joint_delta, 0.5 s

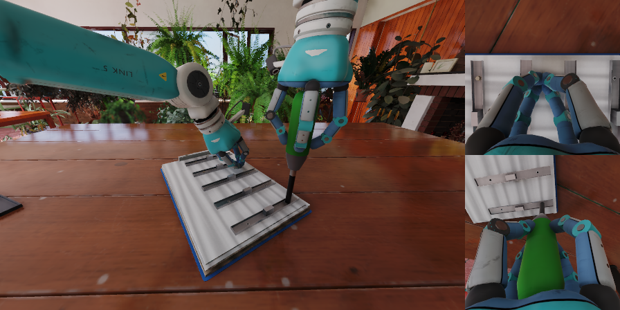R joints 87 71 -74 136 -83 83 38, 328 -224 141, 1 -1 -100, -71 -71 0, 26, tips 0 -20 122, 20 0 122, 0 19 122, -21 0 122. L joints 89 1 -83 53 -84 47 -62, 484 -196 31, 7 -52 -85, -62 -69 37, 0, tips 0 5 122, 4 0 123, 0 -6 124, -4 0 124. Torso joints 358. Base. Head -24 25. Camera 162 -37 221, 83 -36 -42, -40 -92 0

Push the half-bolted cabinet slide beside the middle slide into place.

R498500499500499499500485t501531479i460495466m502462470r539495467 L498498503489504502488500t500470473i460500453m500543452r541500453 B500500500 E499500
